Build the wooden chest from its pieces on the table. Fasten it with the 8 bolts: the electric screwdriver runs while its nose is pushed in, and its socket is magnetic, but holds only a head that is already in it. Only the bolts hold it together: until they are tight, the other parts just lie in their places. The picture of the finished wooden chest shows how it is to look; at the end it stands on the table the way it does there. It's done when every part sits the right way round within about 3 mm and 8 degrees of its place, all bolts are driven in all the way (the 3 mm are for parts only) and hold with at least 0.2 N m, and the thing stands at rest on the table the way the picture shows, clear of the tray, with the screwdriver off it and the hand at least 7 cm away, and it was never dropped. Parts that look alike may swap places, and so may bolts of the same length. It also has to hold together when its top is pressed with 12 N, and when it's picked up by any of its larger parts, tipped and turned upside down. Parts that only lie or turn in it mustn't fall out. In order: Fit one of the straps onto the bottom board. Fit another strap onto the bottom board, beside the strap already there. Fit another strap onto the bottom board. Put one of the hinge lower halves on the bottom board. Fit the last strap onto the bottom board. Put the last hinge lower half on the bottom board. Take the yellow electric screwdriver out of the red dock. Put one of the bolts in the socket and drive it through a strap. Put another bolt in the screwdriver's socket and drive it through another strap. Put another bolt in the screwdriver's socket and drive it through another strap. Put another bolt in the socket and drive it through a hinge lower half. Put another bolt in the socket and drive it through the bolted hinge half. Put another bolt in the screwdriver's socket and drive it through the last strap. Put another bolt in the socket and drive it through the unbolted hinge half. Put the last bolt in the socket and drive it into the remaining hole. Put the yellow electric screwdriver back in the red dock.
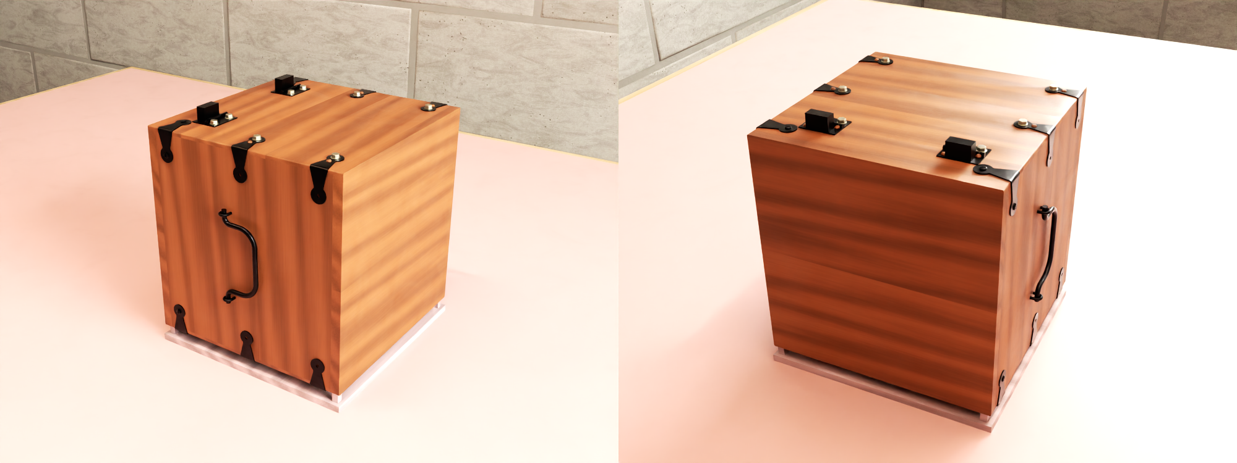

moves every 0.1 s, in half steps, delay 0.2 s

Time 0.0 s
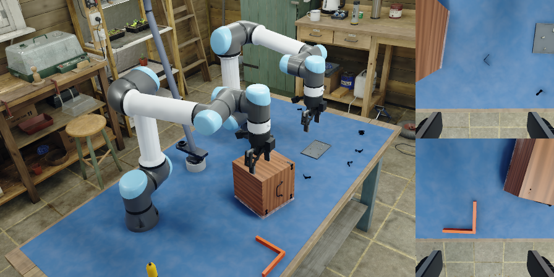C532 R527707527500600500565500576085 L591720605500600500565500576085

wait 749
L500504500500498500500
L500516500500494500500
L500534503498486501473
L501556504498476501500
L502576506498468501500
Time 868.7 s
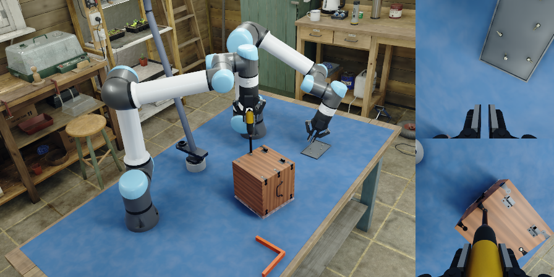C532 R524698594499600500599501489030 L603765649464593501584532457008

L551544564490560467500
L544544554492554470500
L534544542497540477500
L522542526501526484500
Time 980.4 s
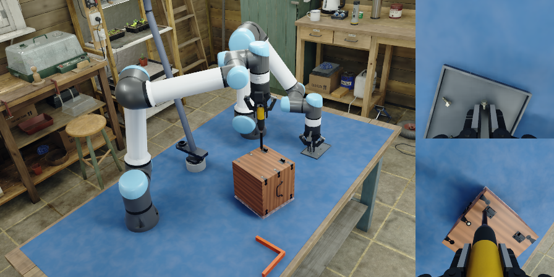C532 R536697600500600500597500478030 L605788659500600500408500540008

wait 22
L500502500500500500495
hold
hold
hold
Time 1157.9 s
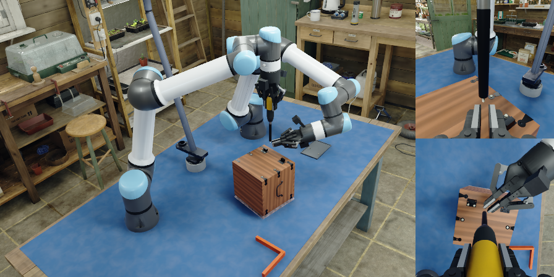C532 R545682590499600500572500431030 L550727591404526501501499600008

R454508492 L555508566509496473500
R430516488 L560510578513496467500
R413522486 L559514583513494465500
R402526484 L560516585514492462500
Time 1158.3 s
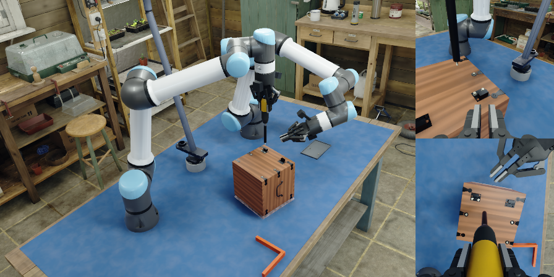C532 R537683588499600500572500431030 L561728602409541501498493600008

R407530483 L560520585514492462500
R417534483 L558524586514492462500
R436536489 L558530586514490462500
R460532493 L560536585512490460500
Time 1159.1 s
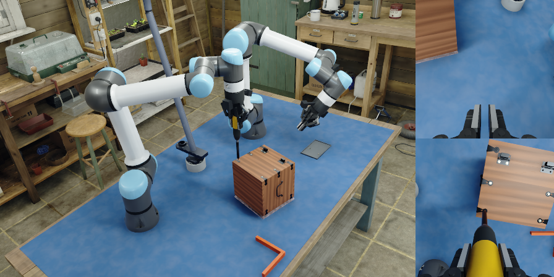C532 R510697584499600500572500431030 L587740639441581500475482595008

L548568566508488461500
R500498500 L545574562508486461500
L541580557505486461500
L538586549502486460500
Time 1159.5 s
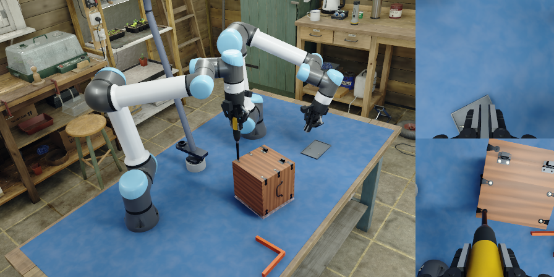C532 R510697584499600500572500431030 L598754654465594500462485591008

L530588540502486463500
L524586532503488468500
L514576522503490475500
L508562514501494482500
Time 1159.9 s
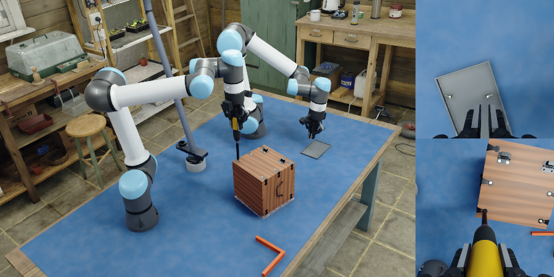C532 R510697584499600500572500431030 L606772664489599500449495586008

L503546508
L501528502
L500514500
L500506500
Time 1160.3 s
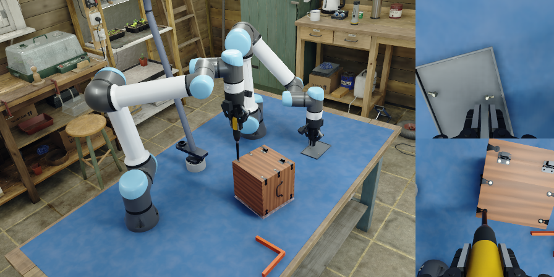C532 R510697584499600500572500431030 L608784667499600500446499584008

hold
hold
hold
hold
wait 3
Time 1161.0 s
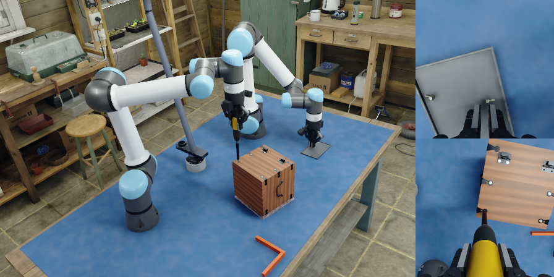C532 R510697584499600500572500431030 L608786667500600500446499584008

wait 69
L499500498
L493500498
L488502497500502500500
L489504499
L494506499
L500506500
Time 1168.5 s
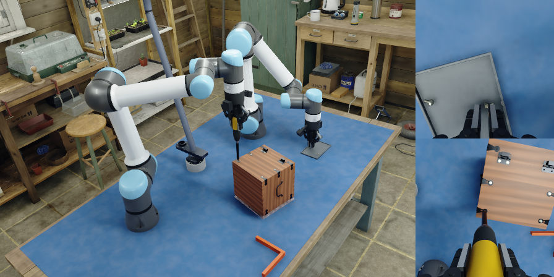C532 R510697584499600500572500431030 L606786666500600500447499585008

L502504499
L500502500
L500502500
hold
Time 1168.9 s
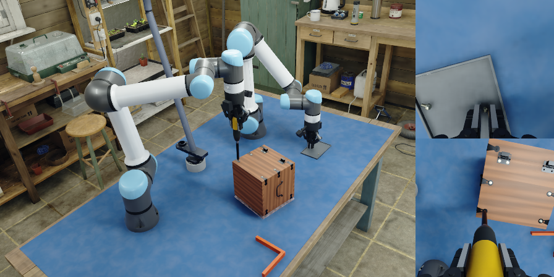C532 R510697584499600500572500431030 L606787666499600500447499585008

L500502500500498500500
L503502498500488500500
L505502494500474500500
L505502494500466500500
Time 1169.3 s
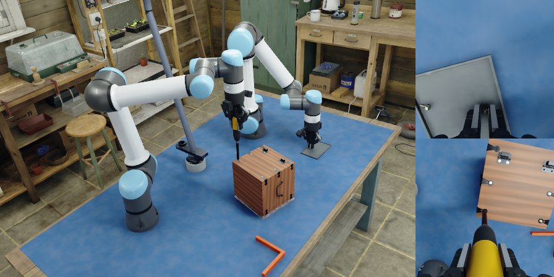C532 R510697584499600500572500431030 L606787666499600500445499584008

L505502496500466500500
L505502496500480500500
L504502495
L505502494
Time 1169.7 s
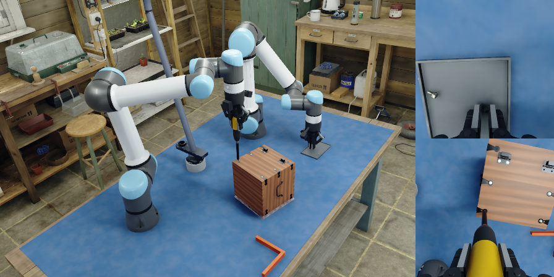C532 R510697584499600500572500431030 L607787665500600500427499569008

L505500494
hold
L502500499
hold
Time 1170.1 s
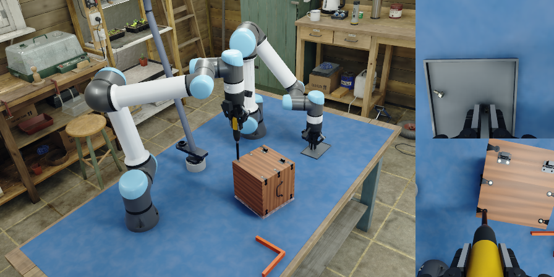C532 R510697584499600500572500431030 L608787664499600501427499568008

hold
L500500500500498500500
hold
hold
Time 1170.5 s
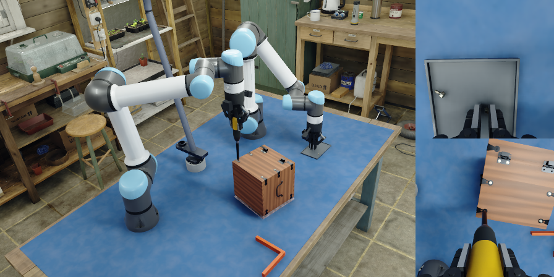C532 R510697584499600500572500431030 L608787664499600500427499568008

hold
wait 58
L500496500
L500492500500494500500
L498492501500478500500
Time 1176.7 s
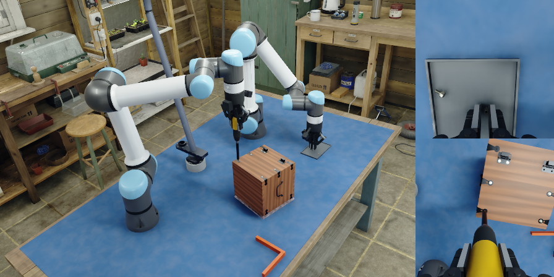C532 R510697584499600500572500431030 L608787664499600501426499568008

L497494502500462500500
L495496504500446500500
L495498504500436500500
L495500504500434500500
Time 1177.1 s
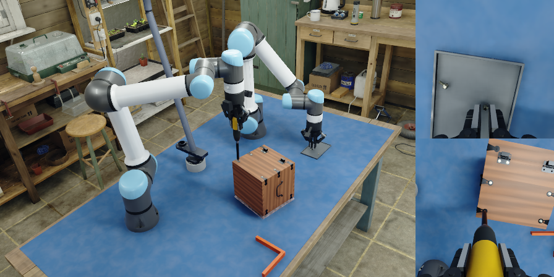C532 R510697584499600500572500431030 L608786664500600500414499551008

L495500504500434500500
L495500504500434500500
L495500504502434499500
L495500504502432499500
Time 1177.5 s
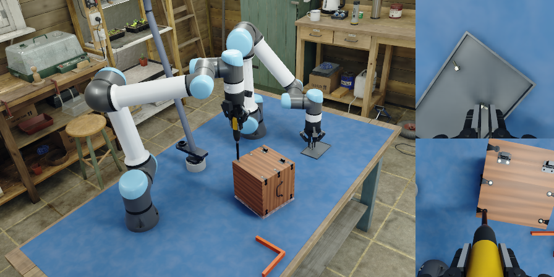C532 R510697584499600500572500431030 L607786665500600500400500503008

L495500504500434500500
L494500505500434500500
L495500504500438500500
L497500502500452500500
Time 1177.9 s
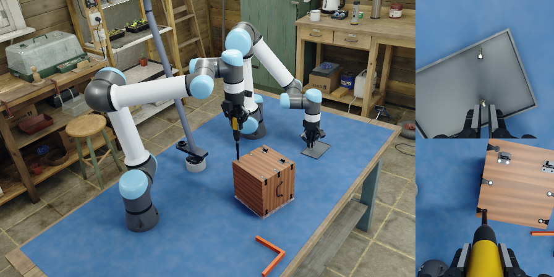C532 R510697584499600500572500431030 L606786666500600501411500454008

L498500501500468500500
L498500501500484500500
hold
hold
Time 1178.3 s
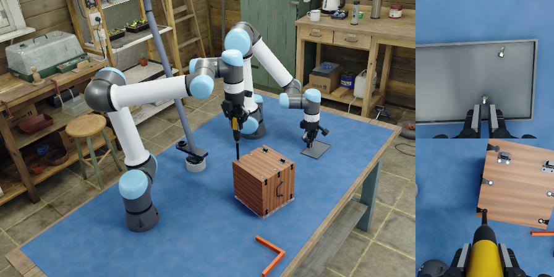C532 R510697584499600500572500431030 L605786666500600501430500428008

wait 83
L500502500500502500500
L502506499500506500500
L502508499500506500500
L503508500500504500500
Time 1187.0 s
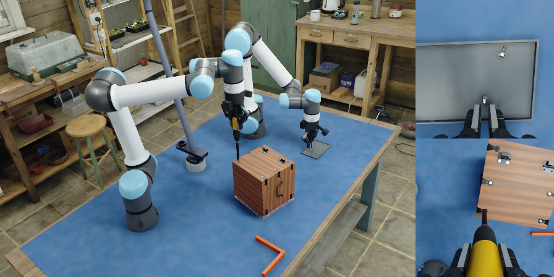C532 R510697584499600500572500431030 L605786666500600501430500429008

L500508500
L500508500
hold
L500502500
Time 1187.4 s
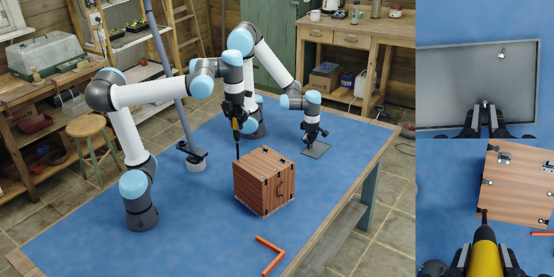C532 R510697584499600500572500431030 L605788666500600501428500431008

L500502500
hold
L500502500
hold
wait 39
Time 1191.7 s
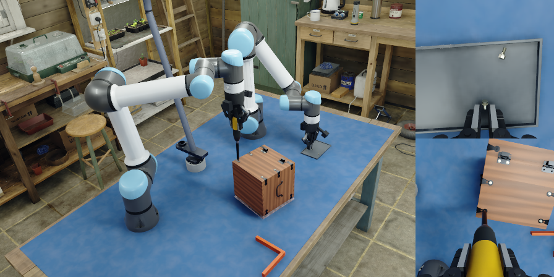C532 R510697584499600500572500431030 L605788666500600501428500431008

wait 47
L500502500500500500495
hold
hold
hold
hold
hold
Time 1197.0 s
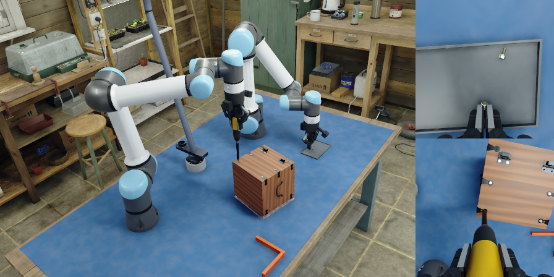C532 R510697584499600500572500431030 L605788666500600500428500431002

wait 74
R500500500
R503502500
hold
R502502499 L498502501
hold
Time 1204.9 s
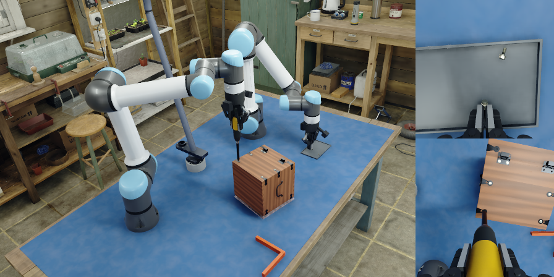C532 R510698584499600500572500431030 L605788666500600500428500431002

R500502500
hold
R500502500
hold
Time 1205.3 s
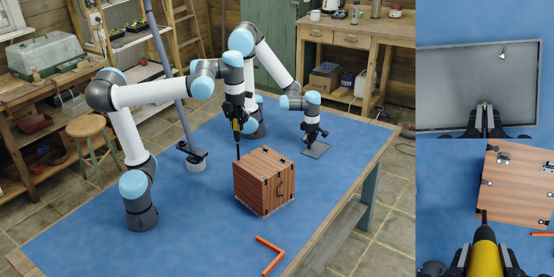C532 R510699584499600500572500431030 L605788666500600500428500431002

R500502500
R498502501
hold
R500500500
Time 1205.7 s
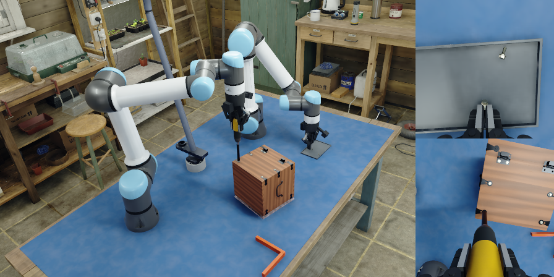C532 R510699584499600500572500431030 L605788666500600500428500431002

hold
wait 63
R500500500
R500506500
R500510500
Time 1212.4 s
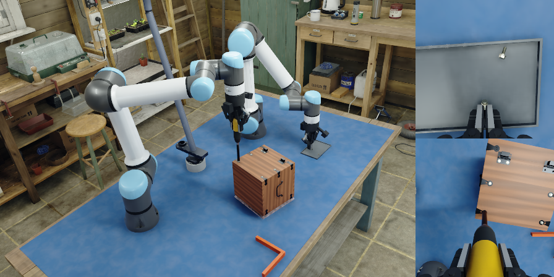C532 R510699584500600500572500431030 L605788666500600500428500431002

R501512502
hold
R500508500
hold
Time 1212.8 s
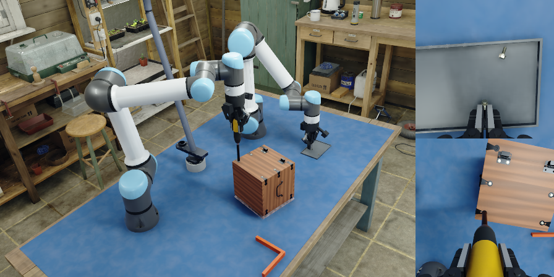C532 R510700584500600500572500431030 L605788666500600500428500431002

R500510500
hold
hold
R500510500
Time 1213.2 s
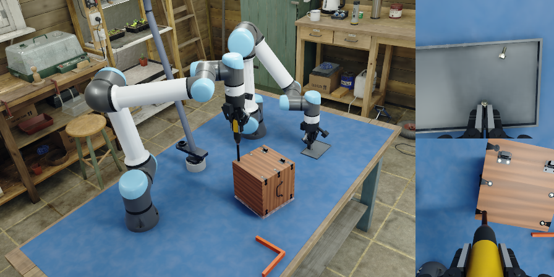C532 R510701584500600500572500431030 L605788666500600500428500431002

hold
hold
R500510500
hold
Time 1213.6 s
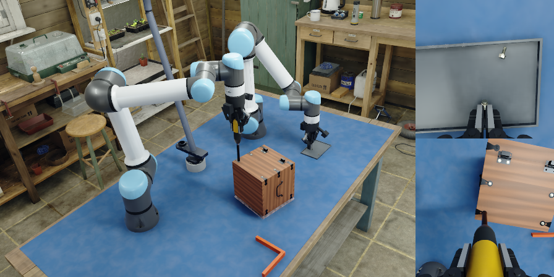C532 R510701584500600500572500431030 L605788666500600500428500431002

hold
R500510500
hold
R500510500
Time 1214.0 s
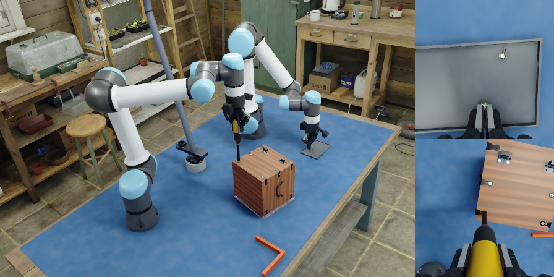C532 R510701584500600500572500431030 L605788666500600500428500431002

hold
hold
R500510500
hold
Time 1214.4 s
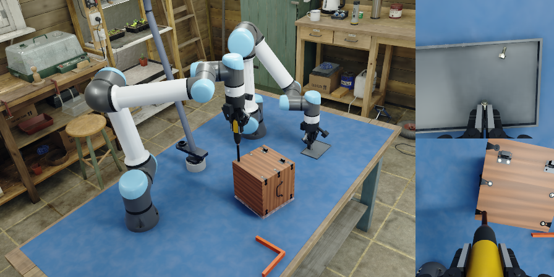C532 R510701584500600500572500431030 L605788666500600500428500431002

R500510500
hold
R500510500
hold
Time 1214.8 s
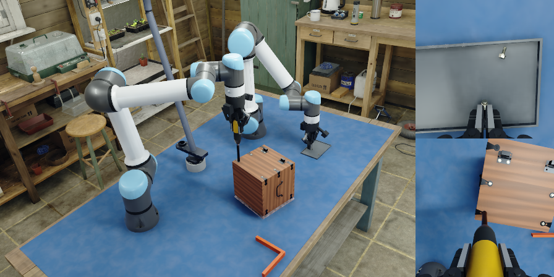C532 R510701584500600500572500431030 L605788666500600500428500431002

R500510500
hold
hold
R500512500
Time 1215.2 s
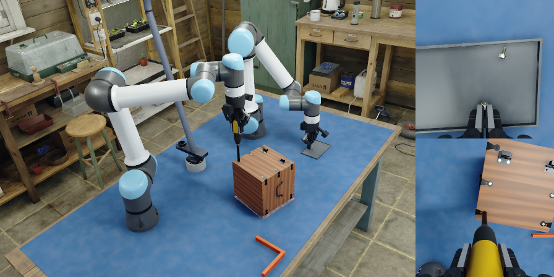C532 R510701584500600500573500431030 L605788666500600500428500431002

hold
R500510500
hold
hold
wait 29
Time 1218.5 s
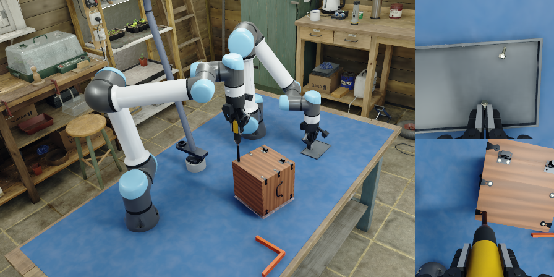C532 R510701584500600500572500431030 L605788666500600500428500431002

hold
hold
hold
hold
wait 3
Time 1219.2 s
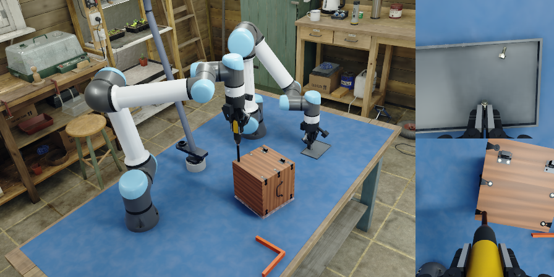C532 R510701584500600500572500431030 L605788666500600500428500431002

hold
hold
hold
hold
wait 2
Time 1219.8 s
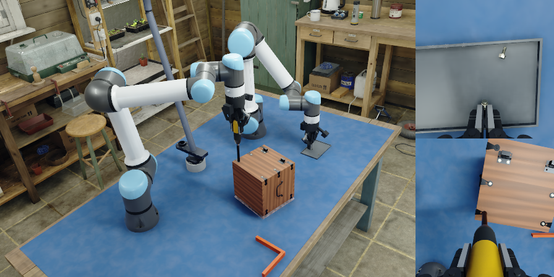C532 R510701584500600500572500431030 L605788666500600500428500431002

hold
hold
hold
hold
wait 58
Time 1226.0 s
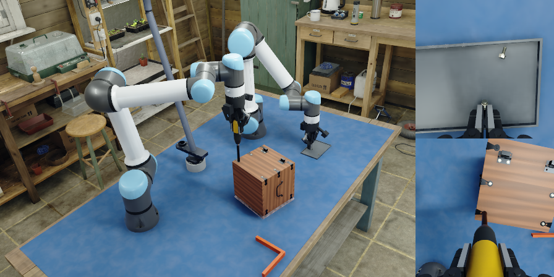C532 R510701584500600500572500431030 L605788666500600500428500431002

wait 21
R500506500 L500498500
R500500500 L500492500
R500494500 L500478497500506503500
R498490501 L497460492499514508500
R498484501 L490438487498526514500
R501470502 L483422478497538522500
